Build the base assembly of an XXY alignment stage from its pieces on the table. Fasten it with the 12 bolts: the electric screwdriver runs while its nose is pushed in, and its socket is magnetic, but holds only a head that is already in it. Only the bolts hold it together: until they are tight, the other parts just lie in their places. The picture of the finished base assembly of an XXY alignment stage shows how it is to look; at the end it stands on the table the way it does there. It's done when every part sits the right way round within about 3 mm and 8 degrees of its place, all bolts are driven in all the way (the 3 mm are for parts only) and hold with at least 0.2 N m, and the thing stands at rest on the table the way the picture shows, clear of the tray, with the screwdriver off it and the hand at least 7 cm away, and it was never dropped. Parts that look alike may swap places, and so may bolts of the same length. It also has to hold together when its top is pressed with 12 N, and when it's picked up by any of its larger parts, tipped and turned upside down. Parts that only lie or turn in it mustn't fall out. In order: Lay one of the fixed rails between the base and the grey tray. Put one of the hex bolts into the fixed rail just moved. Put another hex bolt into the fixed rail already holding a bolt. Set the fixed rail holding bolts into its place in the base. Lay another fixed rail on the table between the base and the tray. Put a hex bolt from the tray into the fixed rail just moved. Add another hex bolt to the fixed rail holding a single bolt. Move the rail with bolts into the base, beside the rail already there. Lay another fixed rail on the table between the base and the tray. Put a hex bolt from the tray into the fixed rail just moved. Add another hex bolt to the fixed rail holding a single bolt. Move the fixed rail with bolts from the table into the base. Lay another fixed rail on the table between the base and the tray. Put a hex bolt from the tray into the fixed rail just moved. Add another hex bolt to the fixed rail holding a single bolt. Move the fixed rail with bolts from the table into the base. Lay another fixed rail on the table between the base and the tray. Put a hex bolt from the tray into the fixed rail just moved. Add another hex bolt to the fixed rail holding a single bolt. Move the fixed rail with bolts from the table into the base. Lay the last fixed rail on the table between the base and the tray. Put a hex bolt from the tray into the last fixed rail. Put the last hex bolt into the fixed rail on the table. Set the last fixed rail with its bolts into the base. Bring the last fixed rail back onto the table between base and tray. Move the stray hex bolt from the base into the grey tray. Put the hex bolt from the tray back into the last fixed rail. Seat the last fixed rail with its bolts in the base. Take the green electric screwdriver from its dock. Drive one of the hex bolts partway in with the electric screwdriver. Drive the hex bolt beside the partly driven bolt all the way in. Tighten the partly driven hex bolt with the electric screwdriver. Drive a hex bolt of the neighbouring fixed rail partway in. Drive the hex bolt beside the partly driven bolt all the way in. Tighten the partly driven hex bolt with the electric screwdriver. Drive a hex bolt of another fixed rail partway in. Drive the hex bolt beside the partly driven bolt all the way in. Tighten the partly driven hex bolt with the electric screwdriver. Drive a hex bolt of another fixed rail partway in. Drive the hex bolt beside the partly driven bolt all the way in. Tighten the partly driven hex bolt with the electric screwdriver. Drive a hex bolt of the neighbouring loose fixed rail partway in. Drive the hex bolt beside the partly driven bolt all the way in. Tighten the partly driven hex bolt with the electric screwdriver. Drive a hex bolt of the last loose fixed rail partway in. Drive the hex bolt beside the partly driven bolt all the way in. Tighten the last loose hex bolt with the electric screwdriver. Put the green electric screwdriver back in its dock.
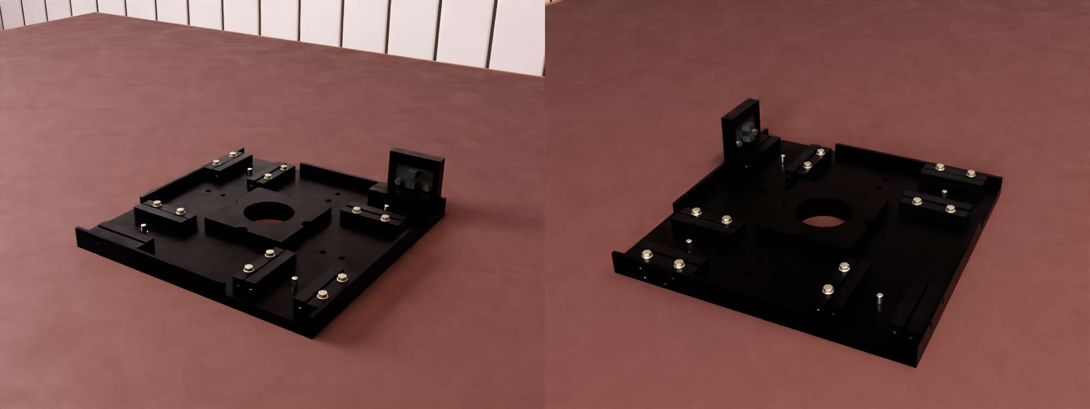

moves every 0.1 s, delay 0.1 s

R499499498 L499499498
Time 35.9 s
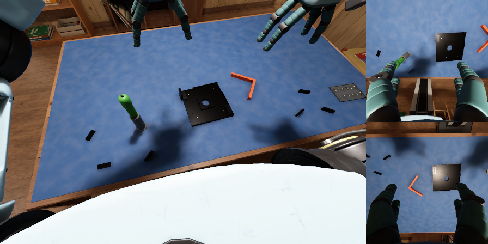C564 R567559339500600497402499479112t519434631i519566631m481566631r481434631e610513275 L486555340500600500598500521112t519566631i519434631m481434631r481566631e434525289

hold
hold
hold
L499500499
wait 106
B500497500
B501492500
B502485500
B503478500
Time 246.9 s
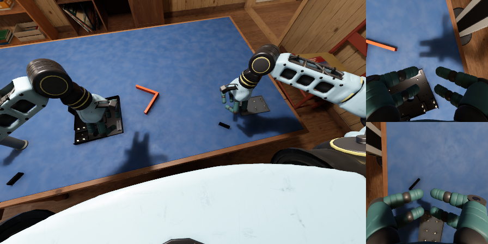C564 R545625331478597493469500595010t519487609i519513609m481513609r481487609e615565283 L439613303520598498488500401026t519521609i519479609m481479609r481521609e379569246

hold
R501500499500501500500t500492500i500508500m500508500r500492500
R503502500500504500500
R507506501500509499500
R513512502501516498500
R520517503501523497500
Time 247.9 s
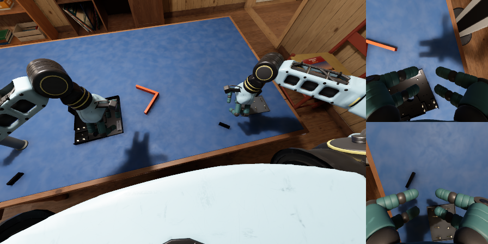C564 R555634333481598501505500600026t519479609i519521610m481521609r481479610e618561279 L439613303520598498488500401026t519521609i519479609m481479609r481521609e379569246

R527529506500531496500
R522526505500525497500
R515521502500517498500
R509516501500511499500
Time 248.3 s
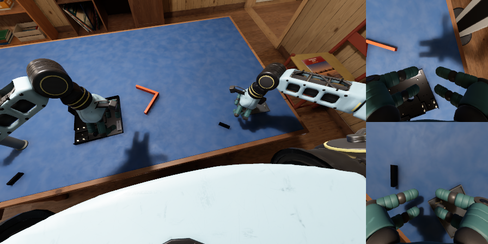C564 R564643335486599506537500593026t519479609i519521610m481521609r481479610e618561277 L439613303520598498488500401026t519521609i519479609m481479609r481521609e379569246

hold
hold
hold
hold
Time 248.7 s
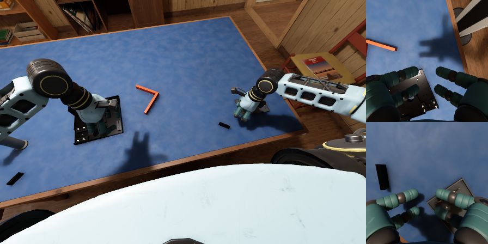C564 R566646335486599506544500590026t519479609i519521610m481521609r481479610e618562277 L439613303520598498488500401026t519521609i519479609m481479609r481521609e379569246

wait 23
R499499498i500498499m500499500r500501499
R495499496t500504498i500494497m500494497r500506497
R489498493t500507496i500489493m500489494r500511493
R480498488t500510493i500485490m500485490r500515490
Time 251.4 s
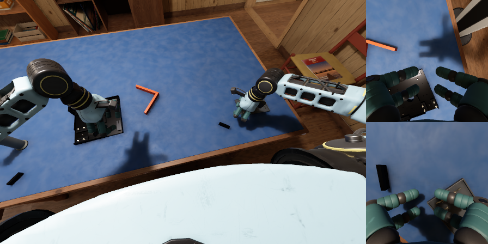C564 R565646335487599506544500590018t519482607i519516607m481516607r481484607e618562277 L439613303520598498488500401026t519521609i519479609m481479609r481521609e379569246

R472497483t500508496i500488493m500488493r500512493
R466496480t500507497i500493497m500493497r500507497
R463496478t500497503i500509508m500508507r500492507
R462496477
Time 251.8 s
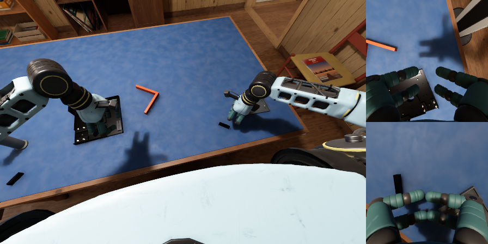C564 R556645329487599507544500590001t519489606i519507602m481507603r481493603e617566278 L439613303520598498488500401026t519521609i519479609m481479609r481521609e379569246

R463497477500500500500r500491507
R468499479m500505503
R476503484
R485508489m500501501
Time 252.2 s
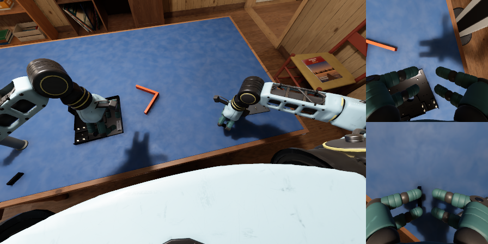C564 R546644324487599507544500590015t519484609i519516609m481515608r481484609e615570280 L439613303520598498488500401026t519521609i519479609m481479609r481521609e379569246

R492512493
R497514496
R499514497
R499513497
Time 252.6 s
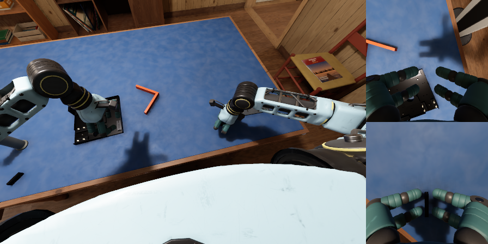C564 R543649322487599506544500590016t519484609i519516609m481516609r481484609e613574280 L439613303520598498488500401026t519521609i519479609m481479609r481521609e379569246

R499511497
R498508496
R497505495
R497502495
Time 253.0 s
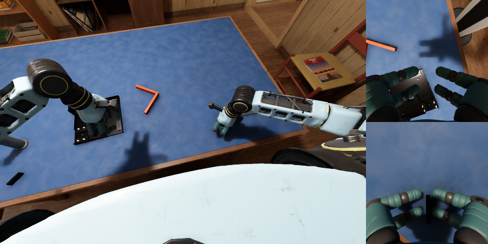C564 R543651321487599506544500590016t519484609i519516609m481516609r481484609e612575280 L439613303520598498488500401026t519521609i519479609m481479609r481521609e379569246

R497500494
R497499494
hold
R498499496
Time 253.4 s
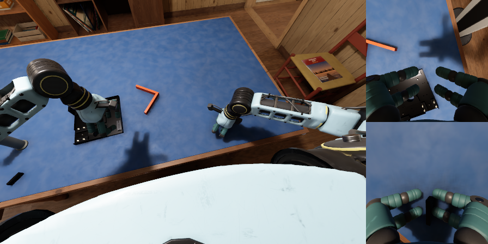C564 R542652319487599507544500590016t519484609i519516609m481516609r481484609e612576280 L439613303520598498488500401026t519521609i519479609m481479609r481521609e379569246

Rt500493500i500507500m500507500r500493500
hold
hold
hold
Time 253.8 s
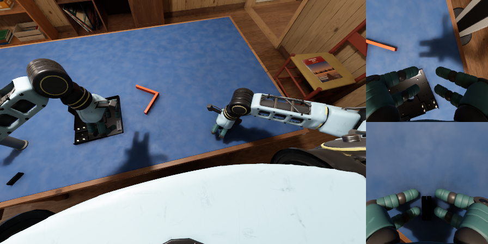C564 R542652319487599506544500590028t519478609i519522609m481522609r481478610e612576280 L439613303520598498488500401026t519521609i519479609m481479609r481521609e379569246

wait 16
R500499499
R500497499
R501492499
R501487499t500502500i500498500m500498500r500502500
R505481497t500502499i500497498m500497498r500503498
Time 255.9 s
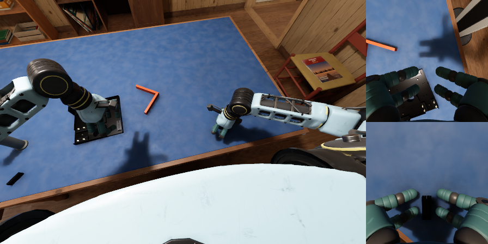C564 R542650319487599507544500590030t519477609i519523609m481523609r481477610e613575280 L439613303520598498488500401026t519521609i519479609m481479609r481521609e379569246

R509476495t500504498i500493497m500493497r500507496
R514476492t500501500i500499500m500499500r500501500
R518478489
R519485489
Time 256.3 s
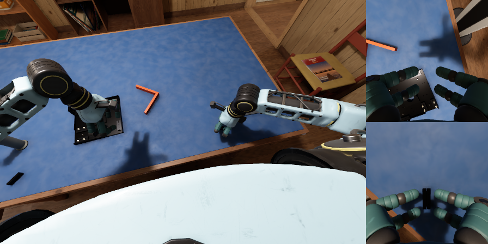C564 R545644317487599507544500590023t519480608i519519608m481519608r481481608e616568278 L439613303520598498488500401026t519521609i519479609m481479609r481521609e379569246

R517492490t500499501
R512497493
hold
hold
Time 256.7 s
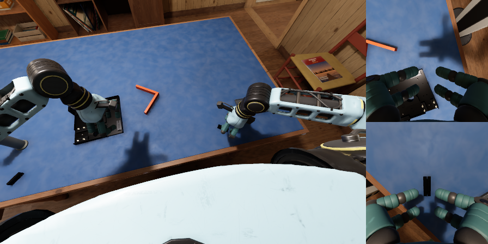C564 R549641315487599507544500590025t519479609i519521609m481520609r481479609e619562276 L439613303520598498488500401026t519521609i519479609m481479609r481521609e379569246

hold
hold
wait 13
R499501500
R496503501
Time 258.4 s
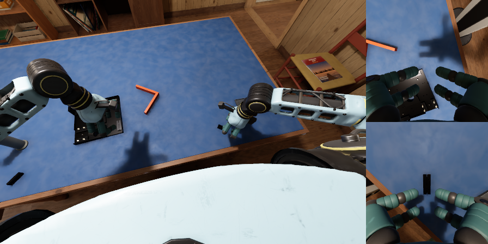C564 R550641315487599506544500590025t519479609i519521609m481521609r481479609e619561276 L439613303520598498488500401026t519521609i519479609m481479609r481521609e379569246

R491506503
R485510506
R482514508
R481517509
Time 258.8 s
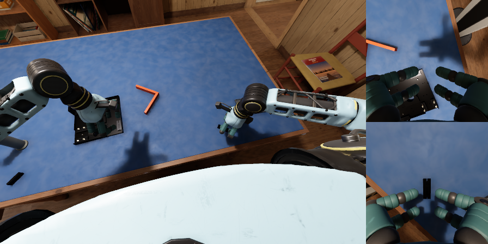C564 R546644316487599506544500590025t519479609i519521609m481521609r481479609e617568278 L439613303520598498488500401026t519521609i519479609m481479609r481521609e379569246

R484518507
R488517504
R493515502
R496512500
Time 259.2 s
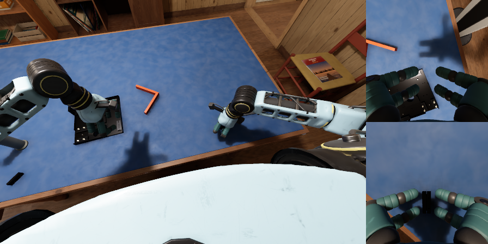C564 R542649318487599506544500590025t519479609i519521609m481521609r481479609e613575280 L439613303520598498488500401026t519521609i519479609m481479609r481521609e379569246

R499509500
R499506499
hold
hold
